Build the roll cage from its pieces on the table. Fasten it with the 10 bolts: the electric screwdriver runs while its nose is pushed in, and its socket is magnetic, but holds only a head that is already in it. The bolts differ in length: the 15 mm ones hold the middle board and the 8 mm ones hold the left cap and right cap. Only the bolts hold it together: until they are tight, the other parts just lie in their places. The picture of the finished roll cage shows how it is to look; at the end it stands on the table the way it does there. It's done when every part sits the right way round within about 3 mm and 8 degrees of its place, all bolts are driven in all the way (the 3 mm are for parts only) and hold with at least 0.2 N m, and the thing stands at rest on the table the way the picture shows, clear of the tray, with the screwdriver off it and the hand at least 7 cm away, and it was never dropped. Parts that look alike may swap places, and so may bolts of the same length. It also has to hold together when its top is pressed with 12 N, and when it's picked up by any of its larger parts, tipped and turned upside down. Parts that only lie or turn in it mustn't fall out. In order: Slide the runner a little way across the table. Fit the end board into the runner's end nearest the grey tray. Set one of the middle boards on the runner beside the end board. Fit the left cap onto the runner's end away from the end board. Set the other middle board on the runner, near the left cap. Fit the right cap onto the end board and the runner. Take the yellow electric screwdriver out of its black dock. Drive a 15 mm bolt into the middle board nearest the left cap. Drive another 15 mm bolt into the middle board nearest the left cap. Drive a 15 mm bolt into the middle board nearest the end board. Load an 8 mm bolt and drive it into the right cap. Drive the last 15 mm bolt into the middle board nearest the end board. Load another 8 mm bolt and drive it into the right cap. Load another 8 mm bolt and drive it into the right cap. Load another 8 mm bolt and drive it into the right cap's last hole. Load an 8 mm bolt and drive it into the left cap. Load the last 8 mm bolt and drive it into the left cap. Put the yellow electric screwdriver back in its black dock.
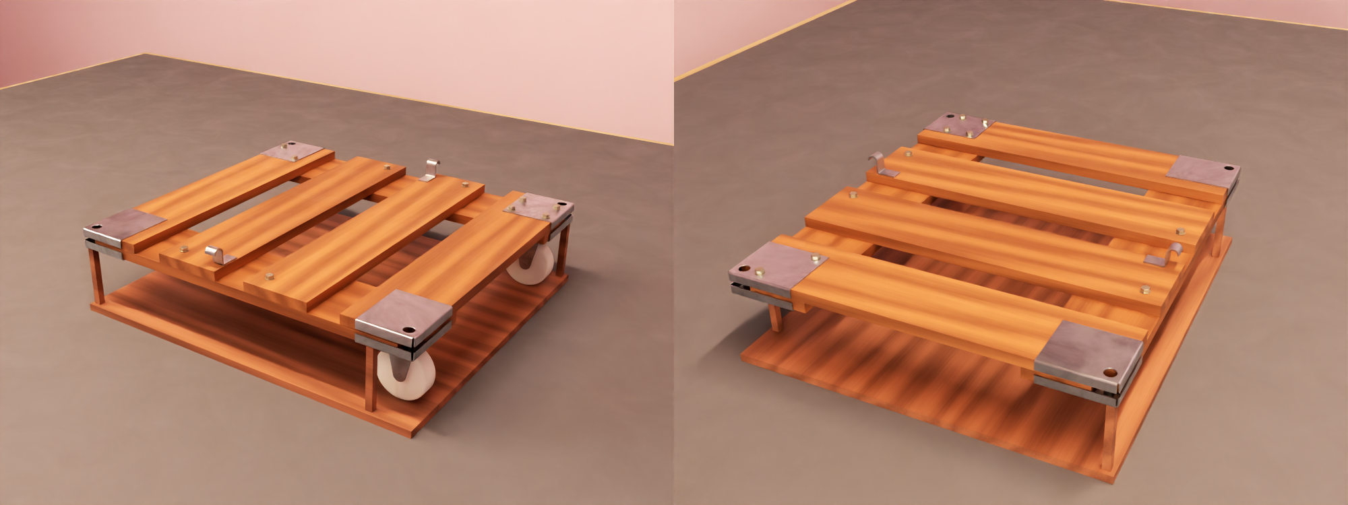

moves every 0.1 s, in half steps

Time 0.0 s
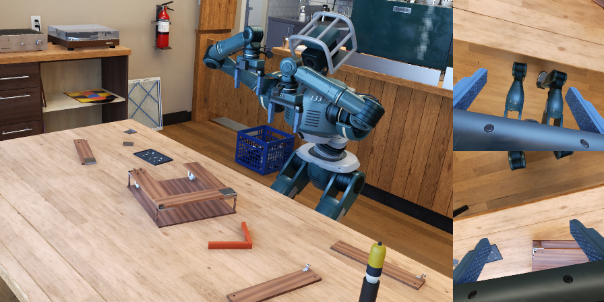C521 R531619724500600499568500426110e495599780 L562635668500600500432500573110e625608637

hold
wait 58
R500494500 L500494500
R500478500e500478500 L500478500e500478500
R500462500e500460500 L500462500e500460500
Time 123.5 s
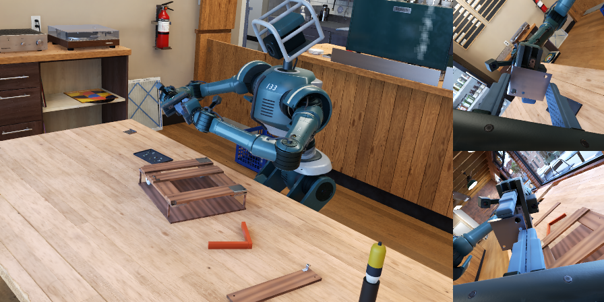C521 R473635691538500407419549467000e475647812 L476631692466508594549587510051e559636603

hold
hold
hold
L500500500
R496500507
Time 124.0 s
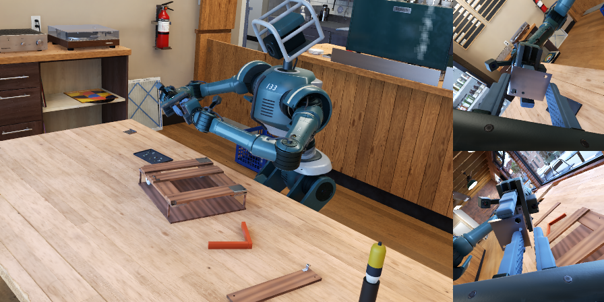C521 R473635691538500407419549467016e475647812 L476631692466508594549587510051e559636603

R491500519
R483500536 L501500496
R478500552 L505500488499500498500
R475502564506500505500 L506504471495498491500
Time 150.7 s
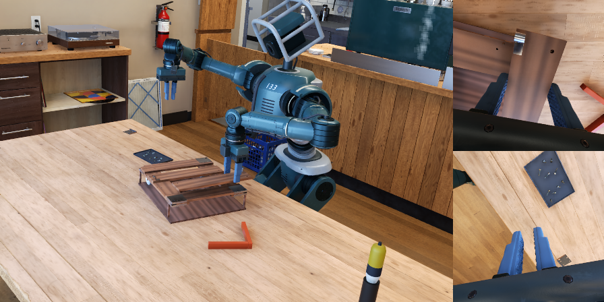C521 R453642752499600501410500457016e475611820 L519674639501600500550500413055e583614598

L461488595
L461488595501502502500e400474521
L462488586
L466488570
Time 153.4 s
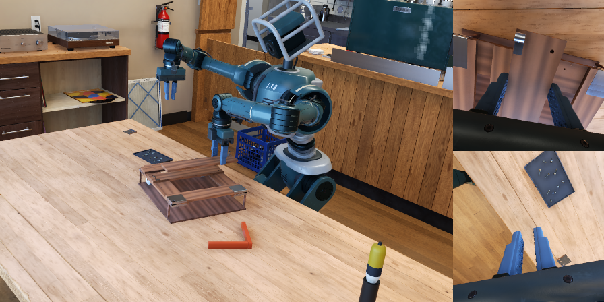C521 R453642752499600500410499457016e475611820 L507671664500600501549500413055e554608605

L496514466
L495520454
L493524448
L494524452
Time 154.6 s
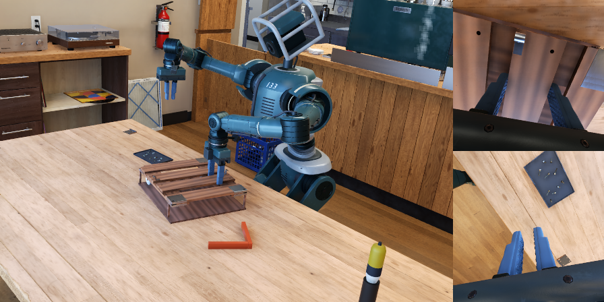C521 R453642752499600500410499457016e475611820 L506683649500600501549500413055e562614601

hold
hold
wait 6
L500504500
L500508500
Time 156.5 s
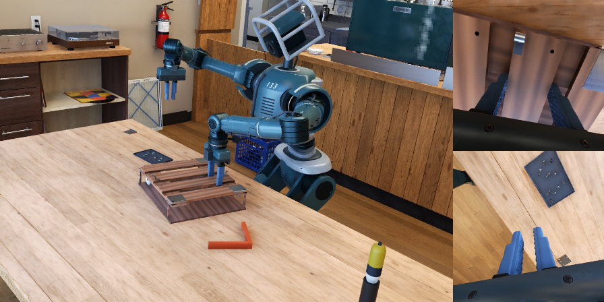C521 R453642752499600500410499457016e475611820 L506684649500600500549500413055e561615601

hold
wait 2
Le505550496
Re501500502
Le502524499
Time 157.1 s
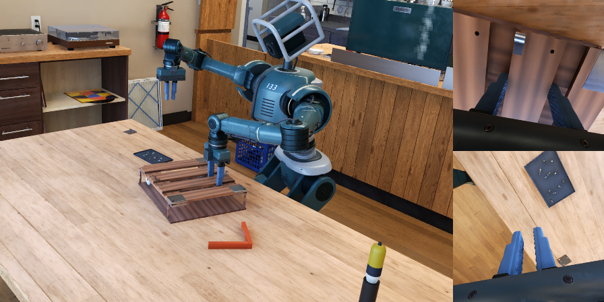C521 R453641752499600500410499457016e475612820 L506684649500600500549500413055e562620601

hold
hold
hold
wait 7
L500508500501500498514
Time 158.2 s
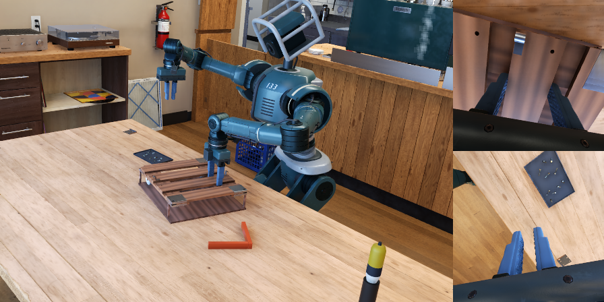C521 R453642752499600500410499457016e475611820 L506684649500600500549500413055e562621601

hold
L500506500500500500500
hold
hold
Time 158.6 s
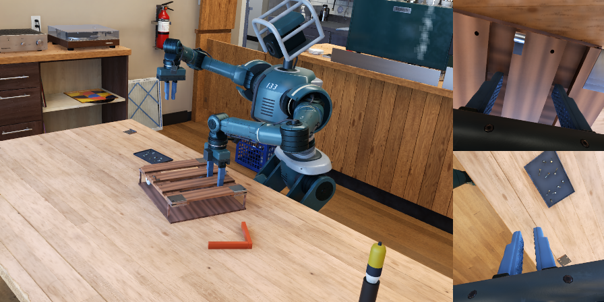C521 R453642752499600500410499457016e475611820 L506685649501600500549500413069e562621601

L502498501
L502488501
L500468500
L500450500
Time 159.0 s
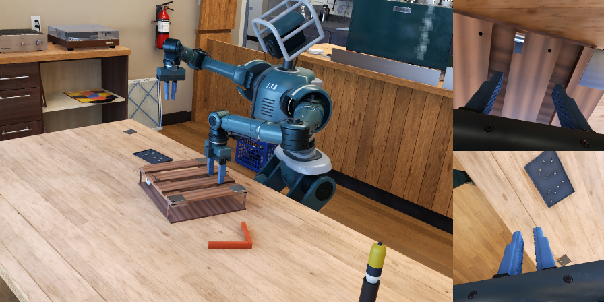C521 R453642752499600500410500457016e475611820 L506682649501600500549500413069e562620601

L498440501
L498438501
L500450500
L500470500
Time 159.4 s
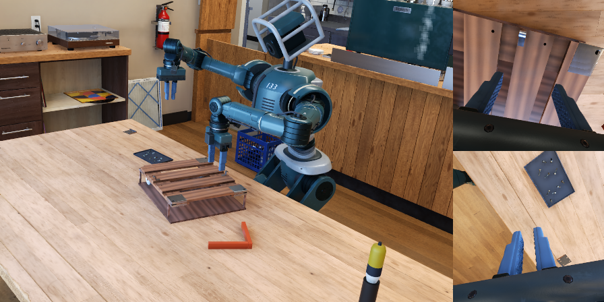C521 R453642752499600500410499457016e475611820 L506669649501600500549500413069e563616601

L500486500
L500496500
hold
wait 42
R499502502500500500540
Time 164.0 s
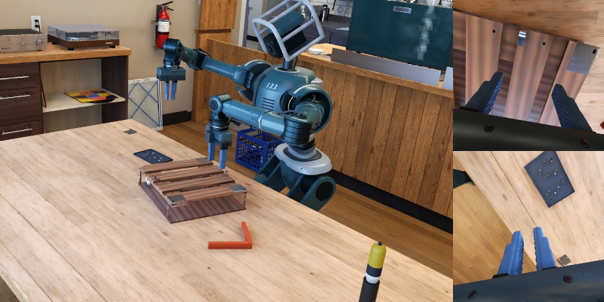C521 R453642752499600500410499457016e475611820 L506668649501600500549500413069e563615601

R492506509500504500540
R484514517500510500540
R472524531500518500540
R461534545500524500500
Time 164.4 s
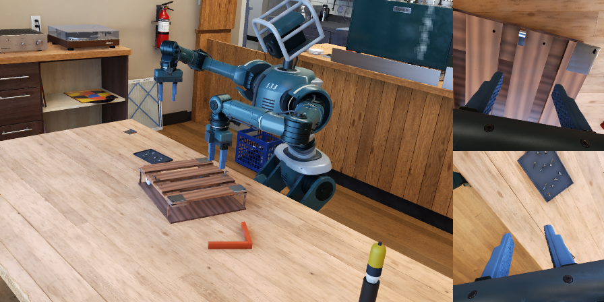C521 R448645757499600501406500465048e476613822 L506668649501600500549500413069e563615601

R450542556500530500500
R443548562500536500500
R438550568500538500500e520512527
R438550568500538500500 Le500494500
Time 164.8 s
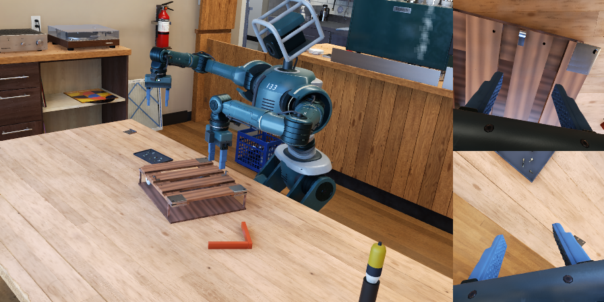C521 R438654769500600501401500487066e480616828 L506668649501600500549500413069e563615601

R442544565501536502500
R444544564501534502500
R442550565501536502500
R438554566500538500500
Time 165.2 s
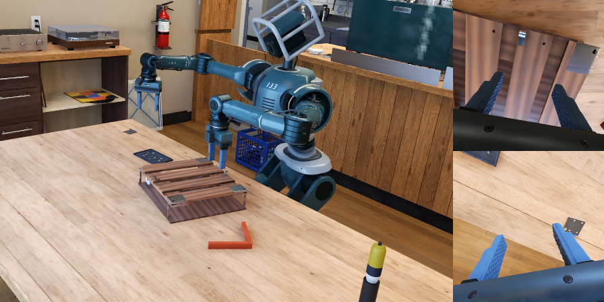C521 R424666785500600501401500517066e482618831 L506668649501600500549500413069e563614601

R438554566500538500500
R440552565501538502500
R440552567501538502500
R442548567501536502500
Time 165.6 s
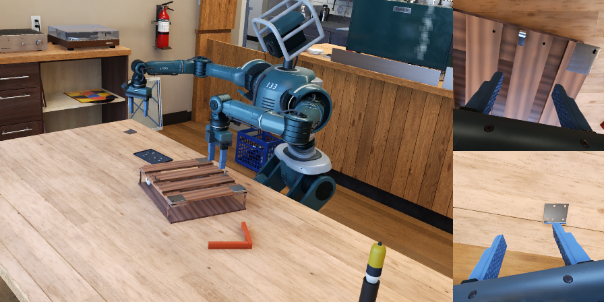C521 R411677799500600501410500544066e480621829 L506668649501600500549500413069e563614601

R448542557501532502500
R455534546501526502500
R465524531501518502500
R476516519500512500500
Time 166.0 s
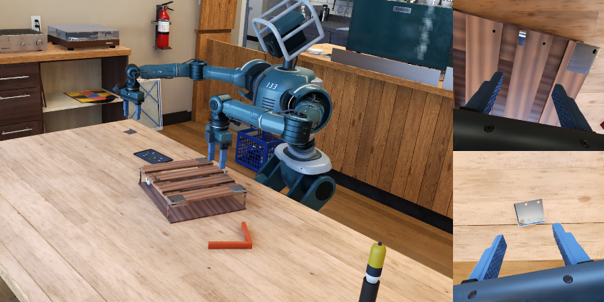C521 R403684808500600501419500559066e477624824 L506668649501600500549500413069e563614601

R490506507
R496500501
R500498500501500502500
hold
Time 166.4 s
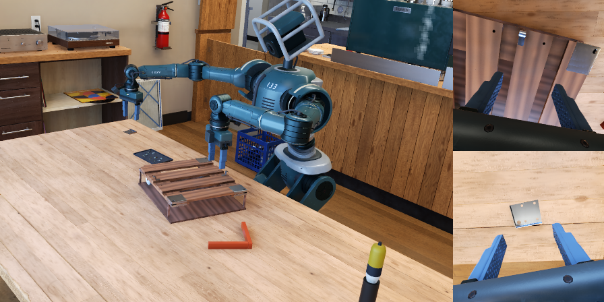C521 R402684809500600501420499560066e476625822 L506668649501600500549500413069e563614601

R500500500
hold
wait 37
R503506497
R506516492500500500460
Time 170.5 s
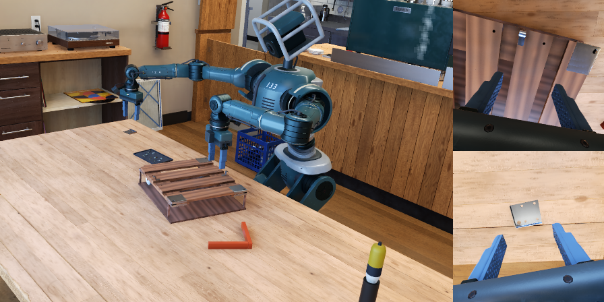C521 R402684809500600501420499560066e476625823 L506668649501600500549500413069e563614601

R510532485500502500460
R512546478500504500460
R514554477500502500460
R513552482500502500500
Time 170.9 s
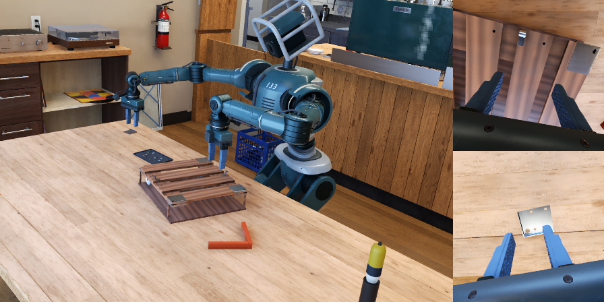C521 R404691805500600501421499561040e477628823 L506668649501600500549500413069e563614601

R509542487
R504532493
R501522496
R500512500
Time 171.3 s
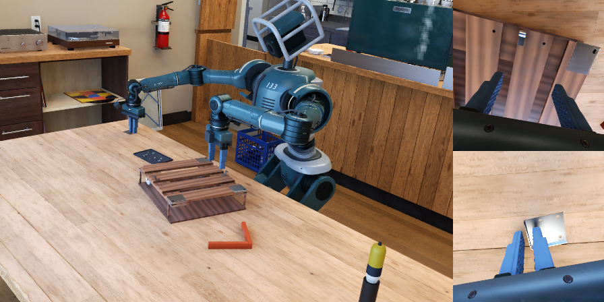C521 R406700803500600501421499562013e477630823 L506668649501600500549500413069e563614601

hold
hold
hold
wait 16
R500500500500500500487
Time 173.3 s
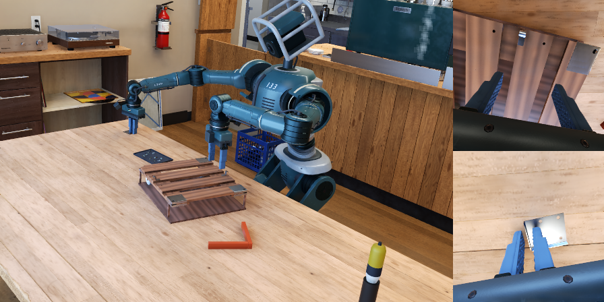C521 R406701803500600501421499562013e477631823 L506668649501600500549500413069e563614601

hold
hold
hold
R500498500 L500498500502500499493
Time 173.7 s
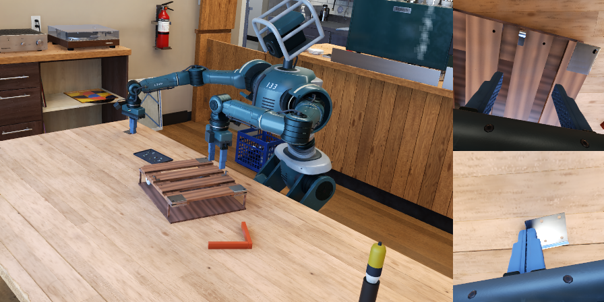C521 R406701803500600501421499562000e477631823 L506668649501600500549500413069e563614601

R499490498 L497496503504504501500
R499478498 L493494504509508504500
R501464498 L490490507515512508500
R506454492498496499500 L488484510520516511500
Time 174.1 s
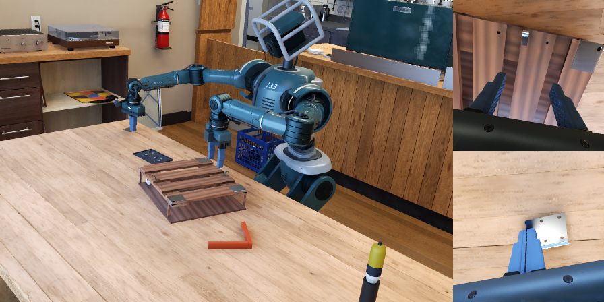C521 R406697802500600501421499562000e477629823 L505667650498600507544507410062e565615600

R515448479493490496500 L484480515525522516500
R524448462486480496500 L480478516530524518500
R535452440477470494500 L480476518531526520500
R545458425471462494500 L480474518529524521500
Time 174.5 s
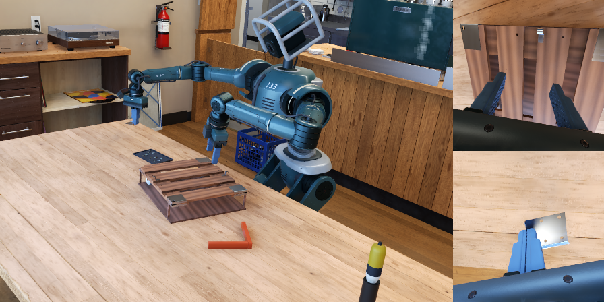C521 R411686795503600491414507550000e479626827 L501662654489595528526530408062e570617599

R550462419467458495500 L482476518527524521500
R555464417465456495500 L484476515528522523500
R559464416464456498500 L484474517528522525500
R560462414461456501500 L482472518528522525500
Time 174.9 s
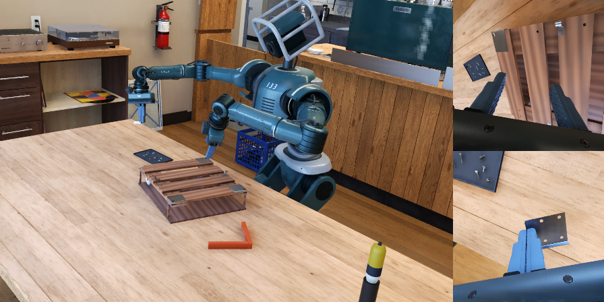C521 R422678777511595470403517518000e481626830 L497657657480585549504550414062e575620598

R559460408459456503500 L480472518527522528500
R556460407458458506500e506500505 L480472516525520530500
R555460409457460508500 L481472514525516530500
R554460414455460511500 L484472515525516530500
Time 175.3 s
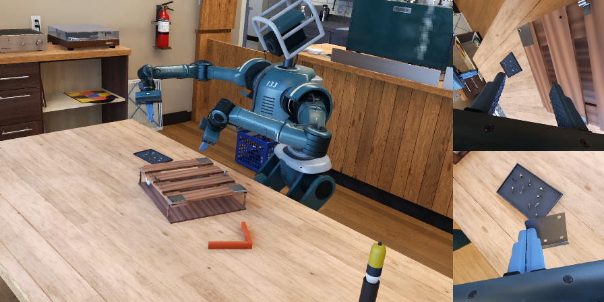C521 R434669758520583448402513482000e483626831 L493650661473569567480564426062e578622598

R553464418456464513500 L484474515523516531500
R552462420456468515500 L483472513524514533500
R553458418454468515500 L484470515524514533500
R553456416453470518500 L485470513522512533500
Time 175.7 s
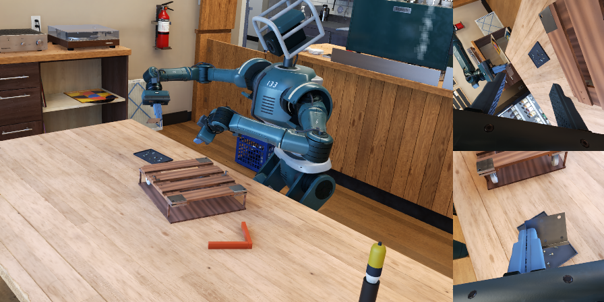C521 R445661741527567431410492457000e484630832 L490644664467549581458569441062e579626598

R554458414452472520500e493516492 L483470513523510535500
R554458414453474524500 L483470513523510537500e497528503
R555460416453478524500 L483468513523508537500
R554460420453480524500 L483466513523506537500
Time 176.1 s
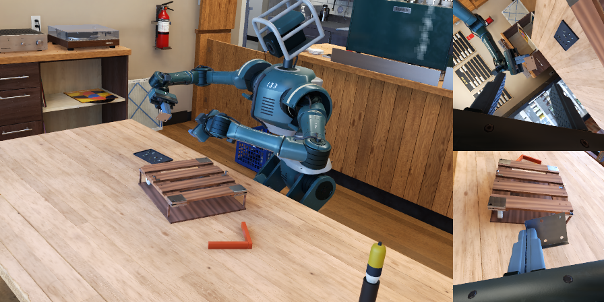C521 R457652723533545417423462449000e482633829 L486638666463526589437563455062e579632599

R554462422453482524500 L485472513522504533500
R554456420451486527500 L485474513519502530500
R555454417448488530500 L483478521515502525500
R554456422450492529500 L481484535512502519500
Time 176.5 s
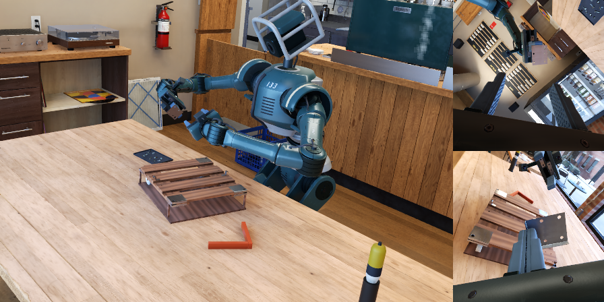C521 R467645708536525410437435457000e480642823 L483633669462507592424555465062e576639600

R547464432457494525500 L479490543505500511500
R536470446464496521500 L480496547502500506500
R524478462475498514500 L484500544501500502500
R514488475484500509500 L485504535
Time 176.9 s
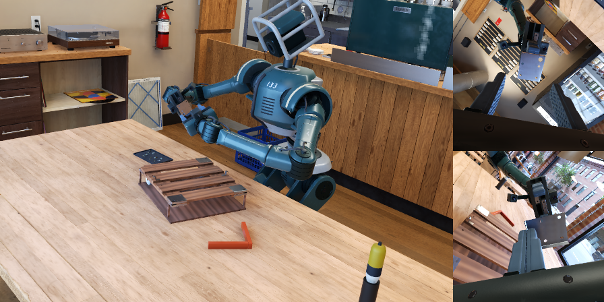C521 R476637694538503407453415478000e479652814 L479631679462500593420550467062e569642602

R507494490 L490502524
R503498497 L494500514
R500500500
L499500502
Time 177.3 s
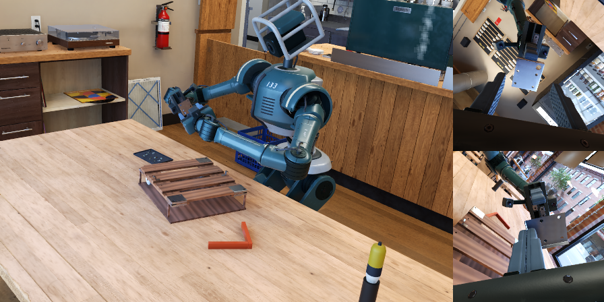C521 R477636692537501407454413481000e479653813 L477631683462500593420550467062e567643603

hold
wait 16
L499500502
L496498509
L491498519
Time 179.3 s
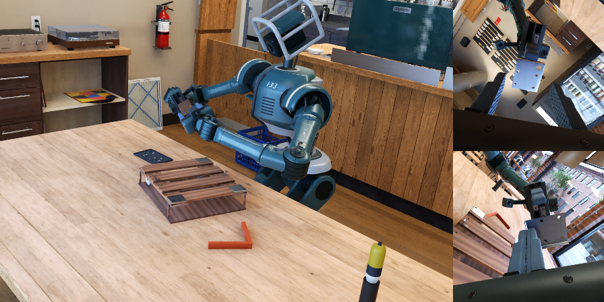C521 R477636692537501407454413481000e479653813 L477631684462500593420550467062e566643603

L487498527502500501500
L487498529
L489498528
L492498523
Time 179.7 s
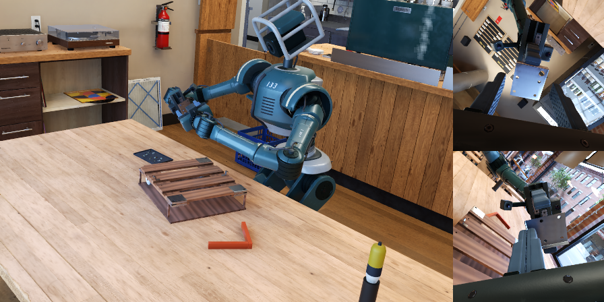C521 R477636692537501407454413481000e479653813 L474631689462499593420550468062e561644605

L494500514
hold
hold
hold
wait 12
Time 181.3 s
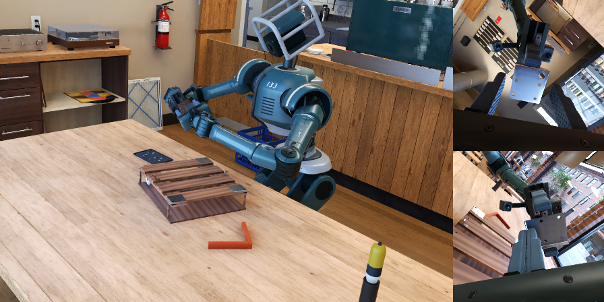C521 R477636692537501407454413481000e479653813 L474631691462499593420550468062e560644606

L500500500500498500460
L500500500500500500460
L500500500500500500460
L500500500500500500460
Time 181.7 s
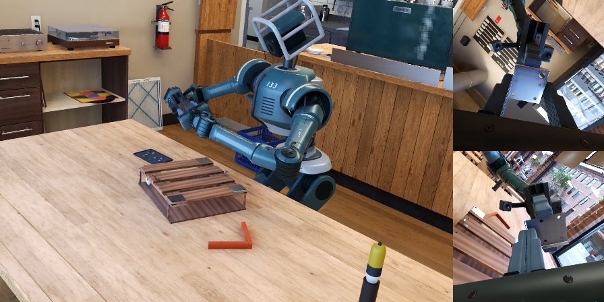C521 R477636692537501407454413481000e479653813 L474631691462499592420550467045e560644606

L500500500500500500460
L500500500500500500490
L500500500500500500490
L500500500500500500490
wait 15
R500500500500500500516
hold
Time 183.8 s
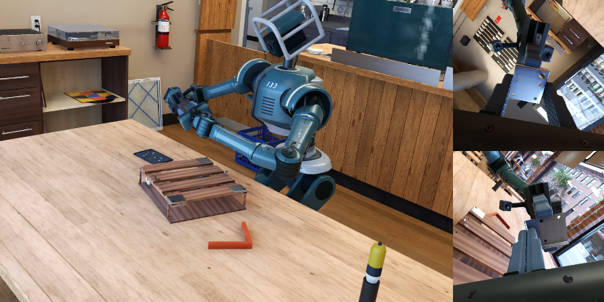C521 R477636692537501407454413481004e479653813 L474631691462499592420550467044e560644606

hold
hold
hold
R496500507
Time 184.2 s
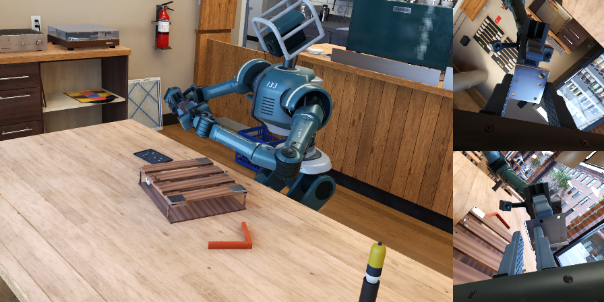C521 R477636692537501407454413481016e479653813 L474631691462499592420550467044e560644606

R493500519
R484500538 L501500496
R476500555 L504500491499500502500
R472502562507500502500e515474546 L501504481490500507500
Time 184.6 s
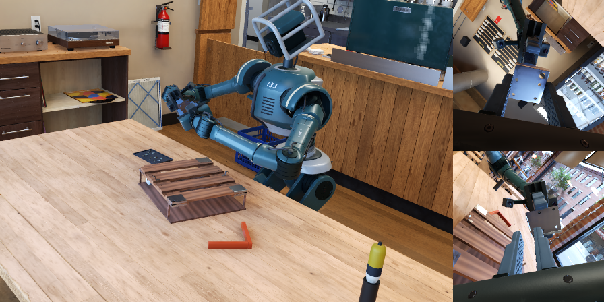C521 R473637701537501407454413480016e482652818 L474631690462500592419549467044e561644605

R473502564517500508500 L495508474479502512500
R473506564531498514500 L483516471462504519500
R471510565543498519500 L474524474448508528500e474452495
R471512565555500524500 L464530477437512533500
